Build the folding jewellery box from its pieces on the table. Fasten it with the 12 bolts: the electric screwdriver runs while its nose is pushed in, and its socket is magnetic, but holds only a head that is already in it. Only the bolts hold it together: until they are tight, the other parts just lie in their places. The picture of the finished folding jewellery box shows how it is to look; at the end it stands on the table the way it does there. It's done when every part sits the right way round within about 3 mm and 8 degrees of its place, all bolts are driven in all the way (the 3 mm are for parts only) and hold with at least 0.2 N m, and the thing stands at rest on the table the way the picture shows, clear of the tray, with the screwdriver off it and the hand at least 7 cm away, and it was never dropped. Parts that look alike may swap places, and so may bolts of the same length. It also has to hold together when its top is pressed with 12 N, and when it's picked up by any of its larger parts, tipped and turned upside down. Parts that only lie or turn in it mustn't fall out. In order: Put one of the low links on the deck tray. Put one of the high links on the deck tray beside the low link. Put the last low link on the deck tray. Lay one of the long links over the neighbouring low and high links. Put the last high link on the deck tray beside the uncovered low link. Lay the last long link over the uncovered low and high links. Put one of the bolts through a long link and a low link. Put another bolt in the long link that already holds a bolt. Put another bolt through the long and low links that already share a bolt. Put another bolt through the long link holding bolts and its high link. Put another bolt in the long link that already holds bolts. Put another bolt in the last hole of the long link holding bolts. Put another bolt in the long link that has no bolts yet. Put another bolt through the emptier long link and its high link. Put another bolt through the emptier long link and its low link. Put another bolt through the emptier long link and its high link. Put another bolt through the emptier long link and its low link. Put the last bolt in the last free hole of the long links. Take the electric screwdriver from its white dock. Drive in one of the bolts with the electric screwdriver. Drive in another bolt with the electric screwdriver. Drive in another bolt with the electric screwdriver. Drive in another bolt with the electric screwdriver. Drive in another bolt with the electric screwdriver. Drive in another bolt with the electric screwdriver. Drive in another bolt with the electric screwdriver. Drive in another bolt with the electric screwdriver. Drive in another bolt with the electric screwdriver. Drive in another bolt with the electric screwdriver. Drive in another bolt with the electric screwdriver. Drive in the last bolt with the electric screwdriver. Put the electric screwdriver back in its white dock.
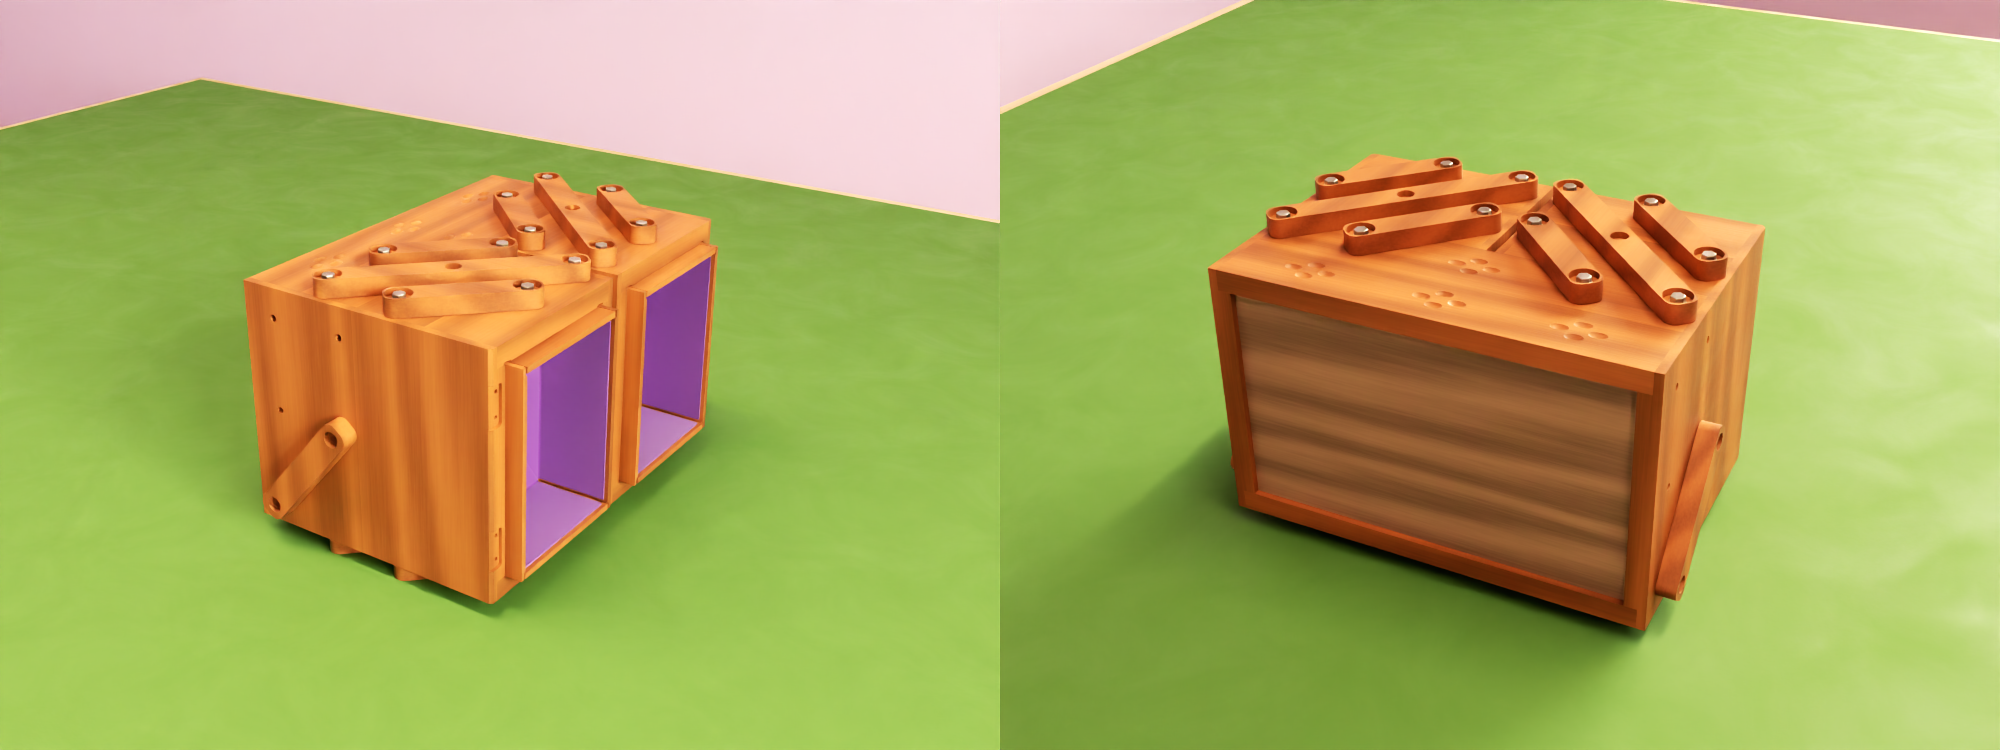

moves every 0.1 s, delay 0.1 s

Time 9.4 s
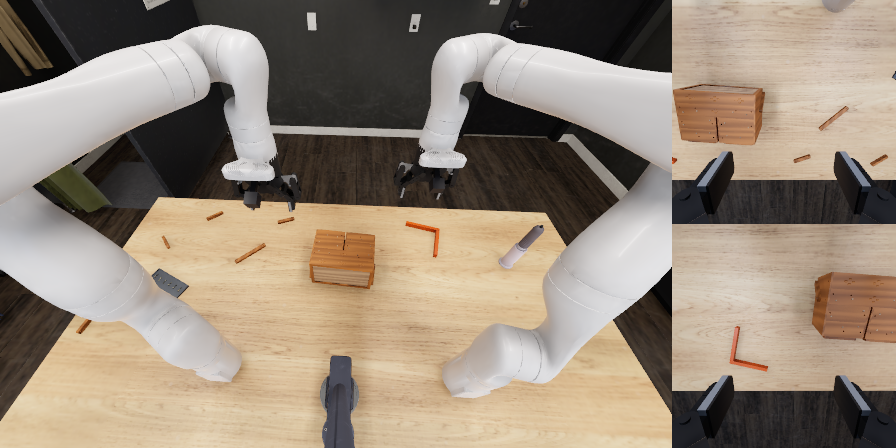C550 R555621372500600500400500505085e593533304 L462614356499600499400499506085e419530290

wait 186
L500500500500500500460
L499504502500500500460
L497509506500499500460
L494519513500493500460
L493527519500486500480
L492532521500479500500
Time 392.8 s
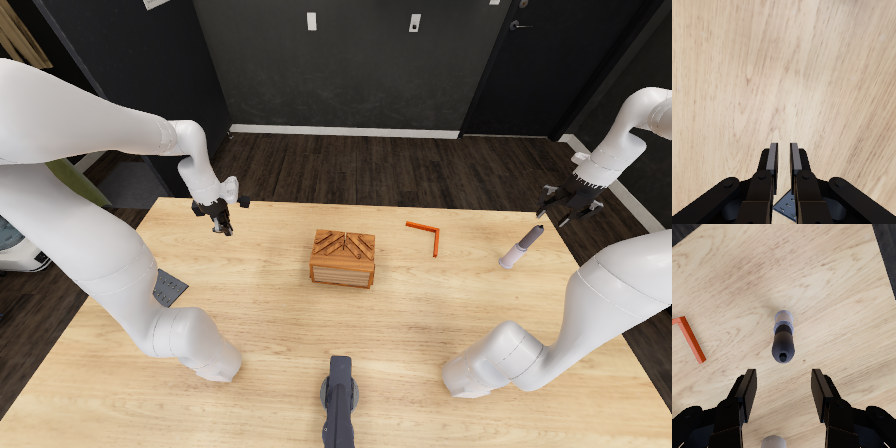C550 R657643372500600500584500446050e619539307 L411658371501600500526499403010e418531308

L450511485500480500500
L451513482500480501500
L451514481500480501500
L453516480500480500500
L454519479500480500500
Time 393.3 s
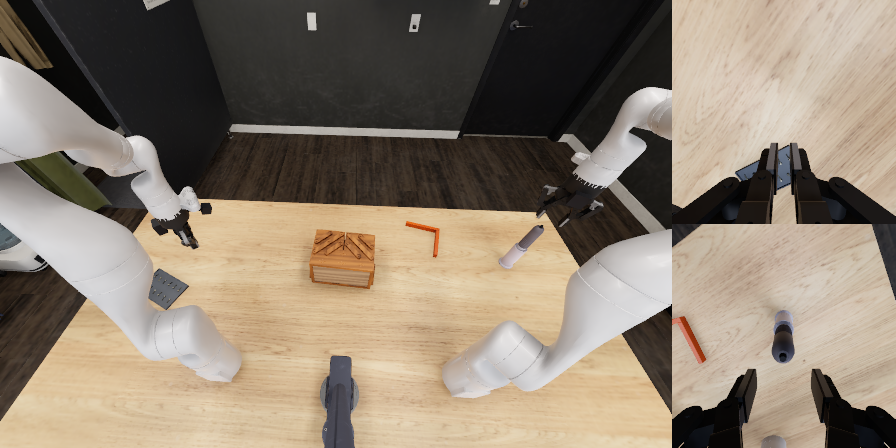C550 R657643372500600500584500446050e619539307 L385664362501600500560499420010e412532312

L456522478500480501500e486506520
L457523477500480501500
L459524477500482501500
L461525477500485500500
L464525477500489500500
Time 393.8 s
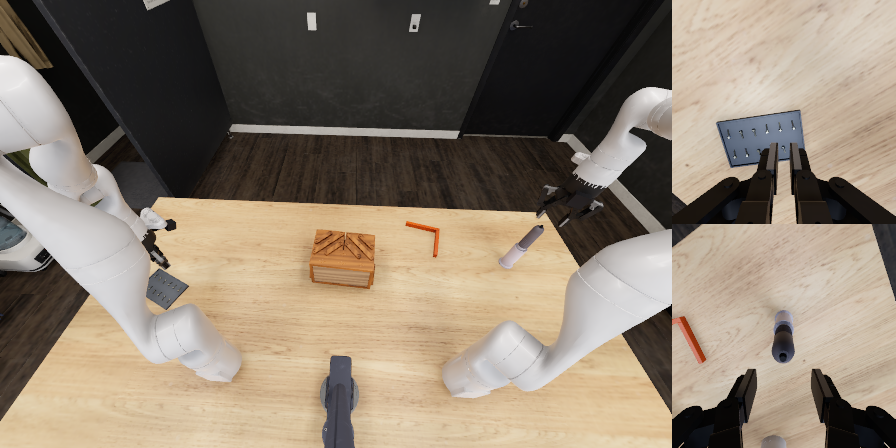C550 R657643372500600500584500446050e619539307 L363677350501600500584499446010e401537322

L467522480500493501500
L475516485500496501500
L484510490
L492505495
L497502498
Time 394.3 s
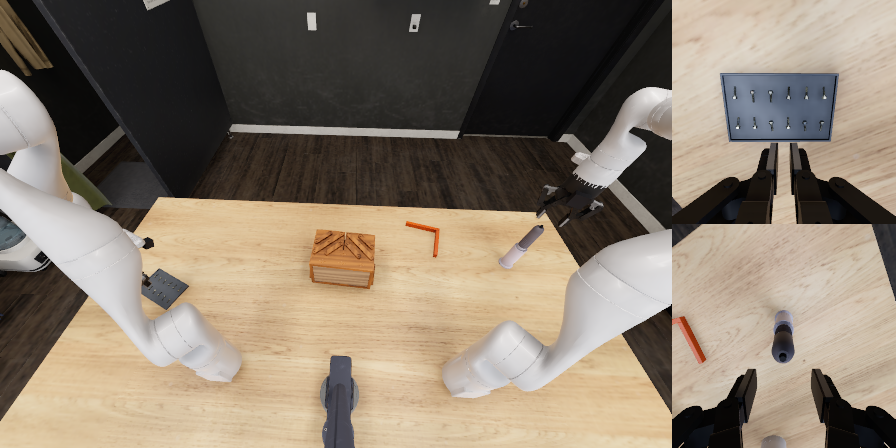C550 R657643372500600500584500446050e619539307 L349686342501600500589499454010e390541326

hold
hold
L500500500
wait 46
L499501500
L497506501499498500500
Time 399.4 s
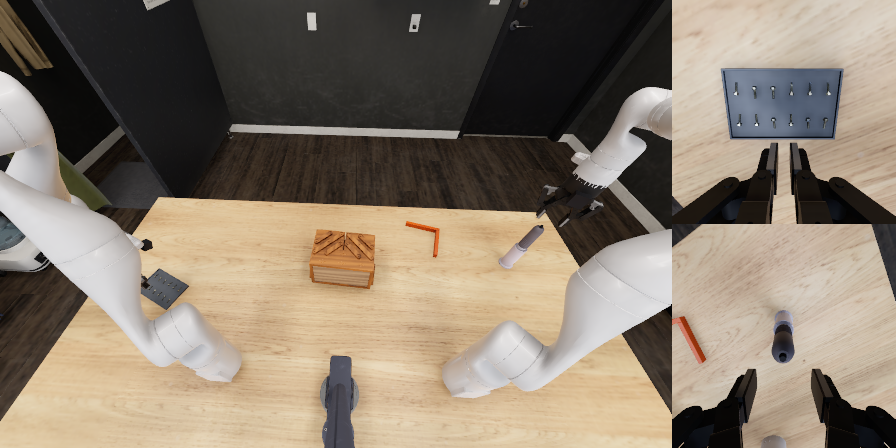C550 R657643372500600500584500446050e619539307 L349686342501600500589499454010e390541326

L494512502497496501500
L493519502496494502500
L493522501495493503500
L495518501
L498511501499498501500
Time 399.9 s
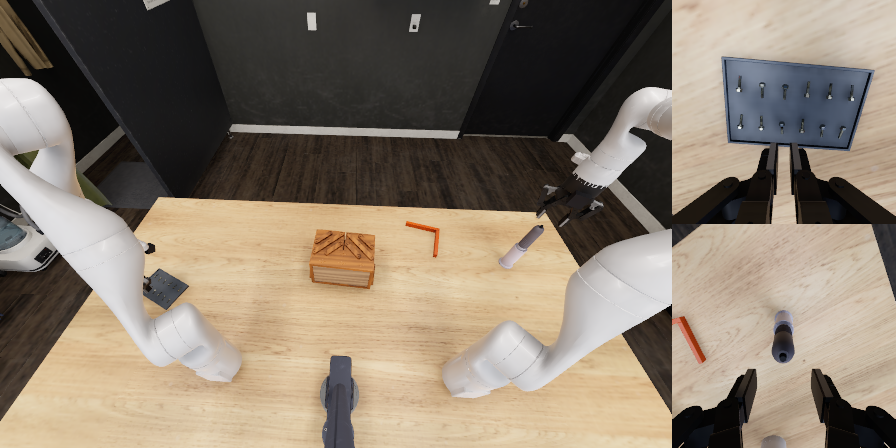C550 R656643372500600500584500446050e619539307 L346695343499600493593499462010e386547337

L499505500
hold
hold
hold
hold
hold
hold
hold
hold
hold
hold
hold
hold
L500500500
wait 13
L501502503500501500500
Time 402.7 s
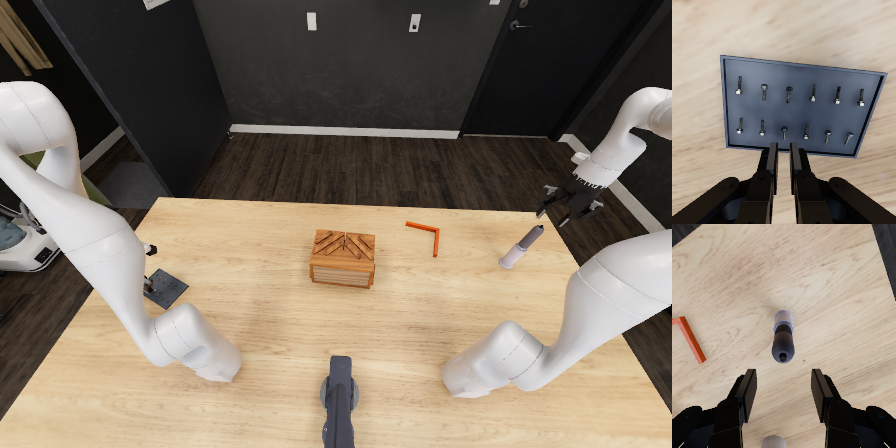C550 R657643372500600500584500446050e619539307 L346696343498600493593499463010e385548337

L503504507
L505507509500501500500
L504509509500501500500
L503509506
L501508503500501500500
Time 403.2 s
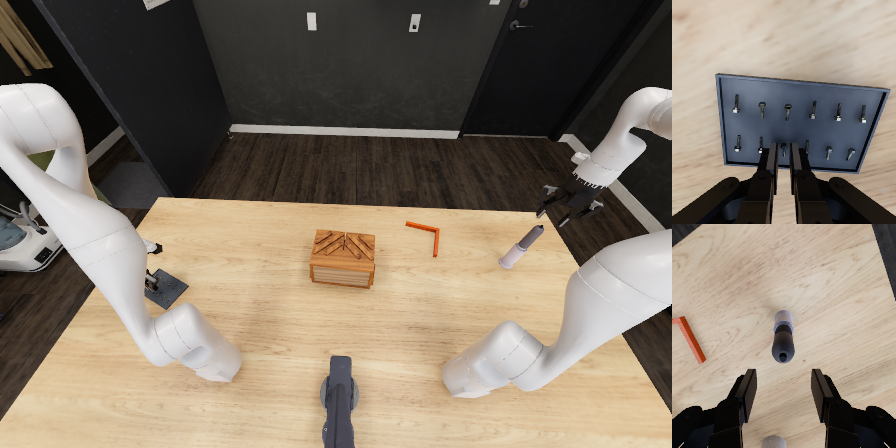C550 R656643372500600500584500446050e619539307 L347700346498600493592499462010e384550341

L500507501
L500507500
L500505499
L500503499
hold
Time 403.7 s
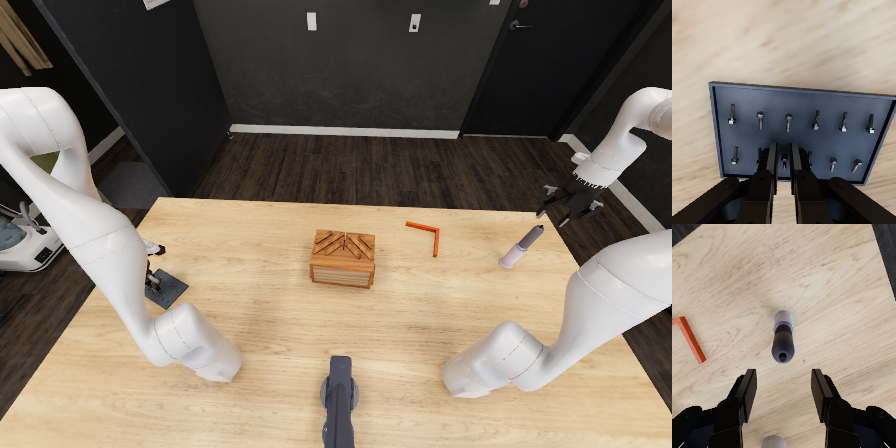C550 R657643372500600500584500446050e619539307 L347702347498600494592499461010e382552342

hold
L500503499500500500495
L500503499500500500495
L500503499500500500495
hold
hold
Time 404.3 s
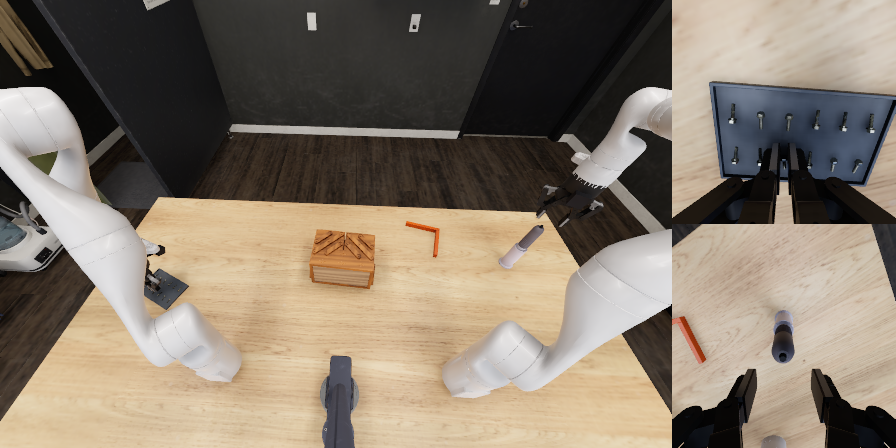C550 R656643372500600500584500446050e619539307 L347702347498600494592499461006e382551341

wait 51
L501498499
L501492498
L508480504
L518470511499501499500
L529465517499504497500
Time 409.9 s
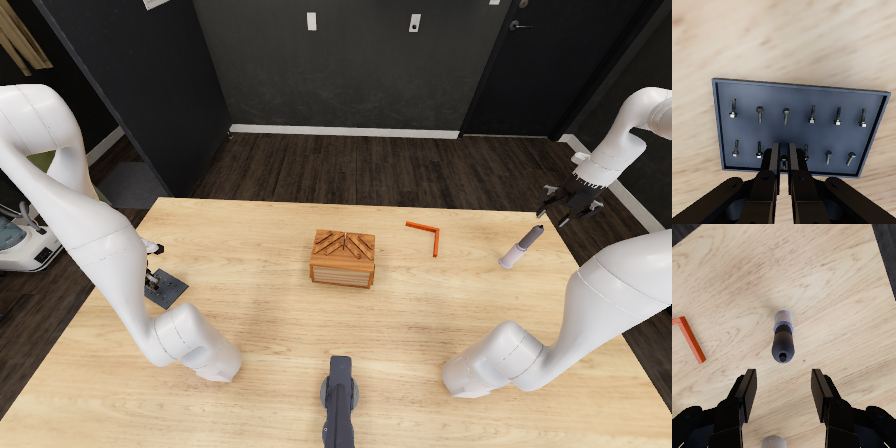C550 R657642372500600500584500446050e619539307 L350697348499600494592499461006e389547339

L536465518499506495500
L539466520498508492500e530486487
L539466519498510490500
L540467519499512488500
L541469519499513487500
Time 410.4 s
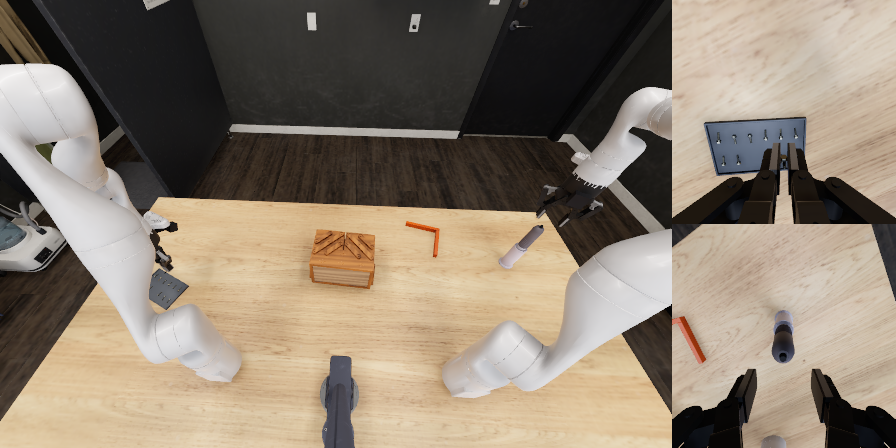C550 R657643372500600500584500446050e619539307 L368678357509599492585488449006e403539331

L544473518499513487500
L548476517500513487500
L551479516501513486500
L551482516501513486500
L551486514502513486500
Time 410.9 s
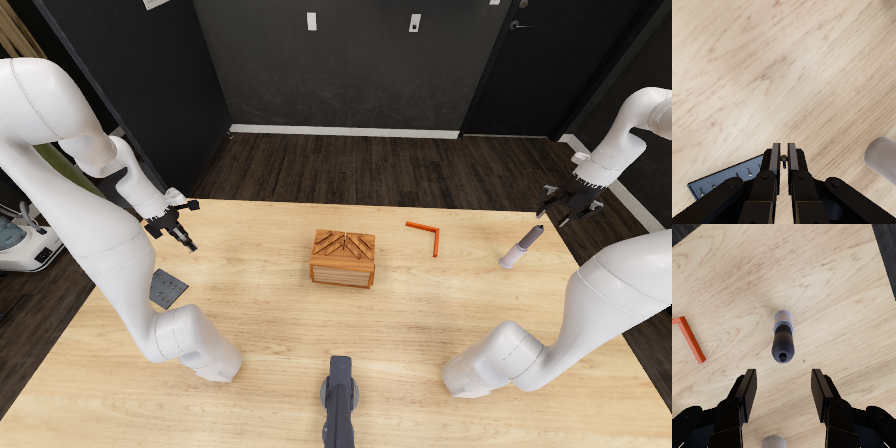C550 R656643372500600500584500446050e619539307 L393665366529595487566471431006e406538328

L553489511503513485500
L554491510503512485500
L555493512503512486500e503504511
L555495512504512486500
L556497511505511485500
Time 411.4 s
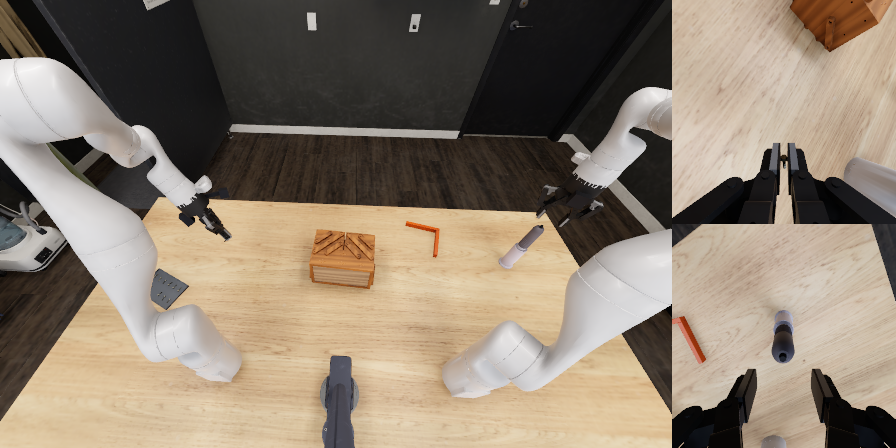C550 R657643372500600500584500446050e619539307 L420660372548586483540462416006e407539332

L555498509506510485500
L555498506506510486500
L554499505506510486500
L555501504507510485500
L556500503508509485500
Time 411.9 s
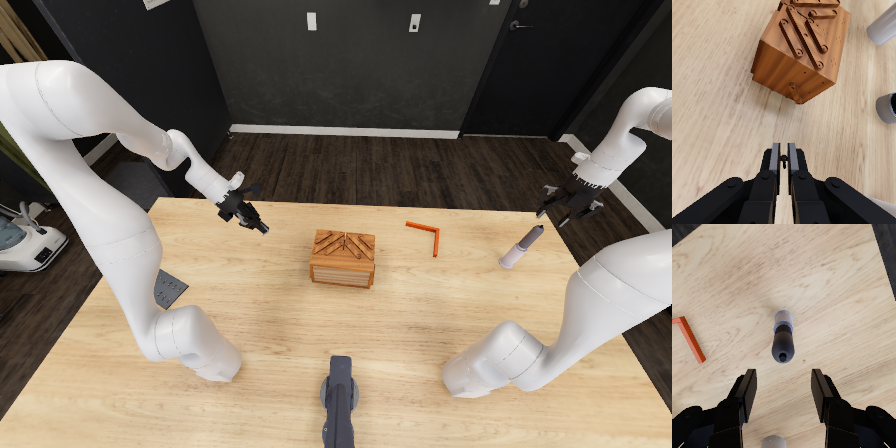C550 R657643372500600500584500446050e619539307 L449659376564574480513464407006e406543339

L558499502508509485500e503510518
L558498501508508485500
L557498499508508485500
L556498498509507486500
L555499497510506486500
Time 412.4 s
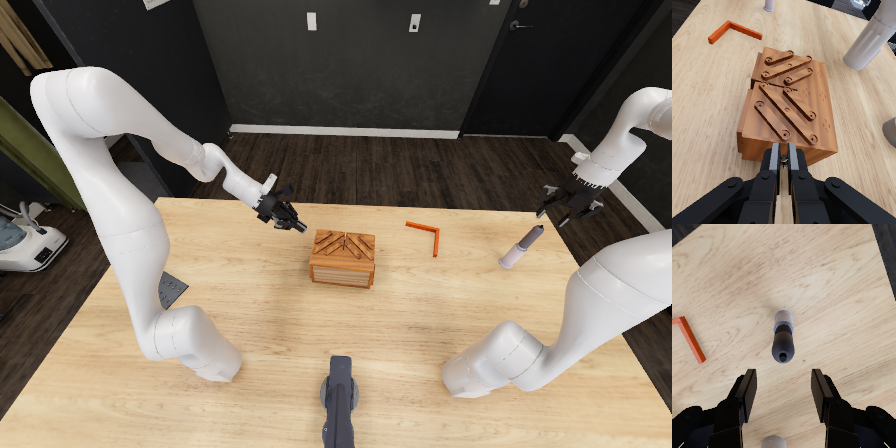C550 R657643372500600500584500446050e619539307 L479659377578558478489478403006e408549349

L555499494510506485500
L553500491510505485500
L553501487509504487500
L552501485508503489500e512517522
L549501485506503492500
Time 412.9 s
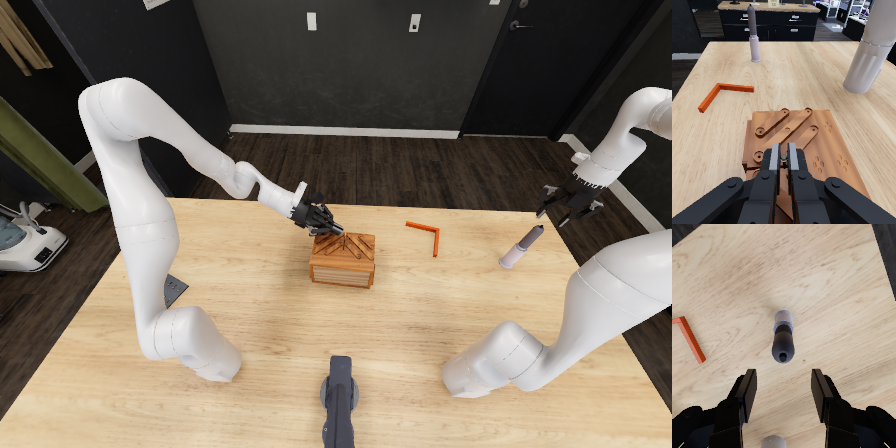C550 R657643372500600500584500446050e619539307 L508658372588542478476498403006e410558362

L544501488504501495500
L535504490502500497500
L525507492
L514510496
L507509498
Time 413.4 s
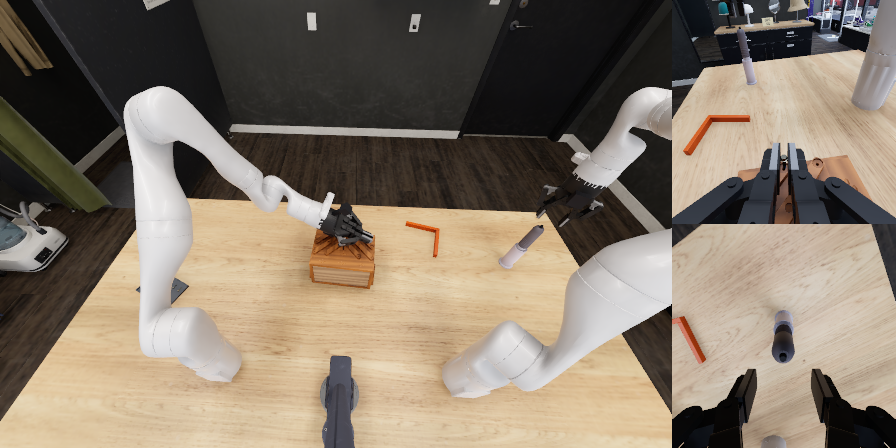C550 R657643372500600500584500446050e619539307 L527660366590536477474505404006e418564368

L501507500
hold
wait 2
L500500500
hold
hold
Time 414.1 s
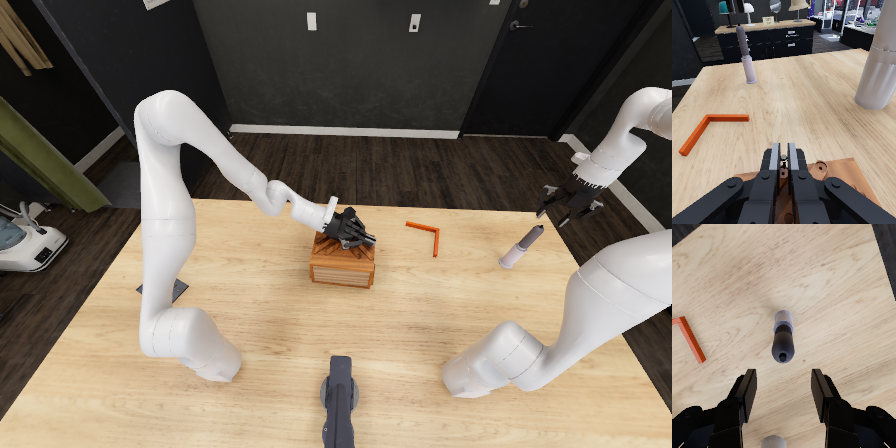C550 R656643372500600500584500446050e619539307 L527663366590537478474505404006e418565369

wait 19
L500503501
L499506501
L499507501
L500505501
L500504501
L500503500
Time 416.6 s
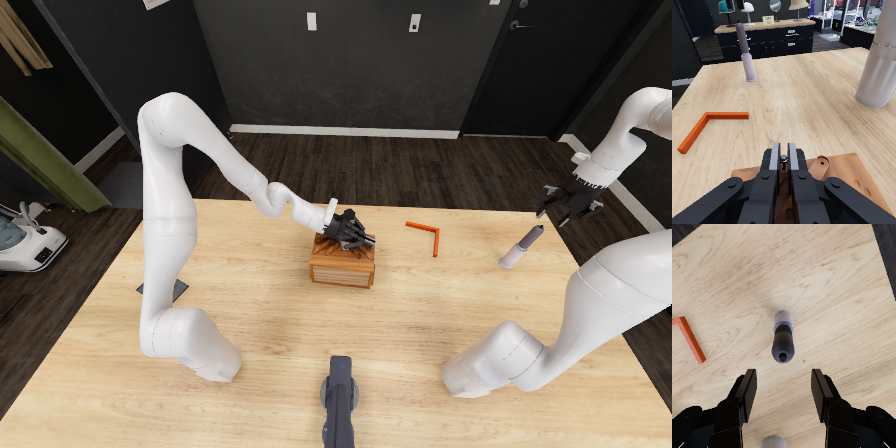C550 R657643372500600500584500446050e619539307 L527665367590536478474505404006e418567371

L501502500
L502502500
L502502500
hold
L500502500
